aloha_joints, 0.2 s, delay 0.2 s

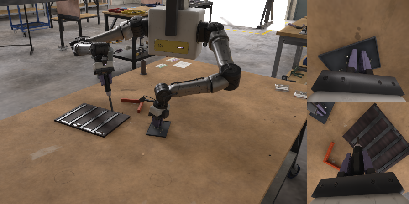R joints 56 57 -58 121 72 -74 8, 488 -215 176, 32 36 -88, 76 -65 1, 27. L joints 68 27 -88 89 78 -75 -49, 522 77 18, -6 -15 -99, -93 36 0, 10. Torso joints 283. Base. Camera 1660 472 705, -85 -31 -43, -35 94 2
[1.181, 0.471, -1.542, 1.552, 1.353, -1.307, -0.858, 0.11, 0.985, 0.990, -1.009, 2.115, 1.256, -1.284, 0.147, 0.29, 0.283, 0.000, 0.000, 0.000]

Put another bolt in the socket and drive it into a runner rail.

[1.179, 0.470, -1.544, 1.551, 1.352, -1.305, -0.859, 0.10, 0.999, 1.010, -0.983, 2.132, 1.295, -1.282, 0.142, 0.00, 0.282, 0.000, 0.000, 0.000]
